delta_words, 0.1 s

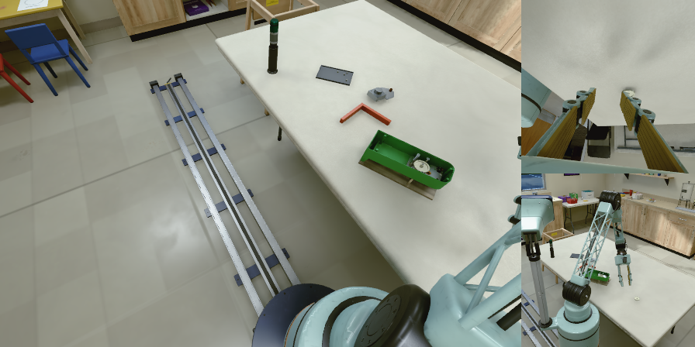R 650 555 206, 0 77 -63, 100 1 1, 56. Base. Head 2 57. Camera 664, 0 84 55, 100 0 0

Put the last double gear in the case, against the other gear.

R right 30 down 13 near 40 tipnear 1 ccw 1 tipright 1 B500500500
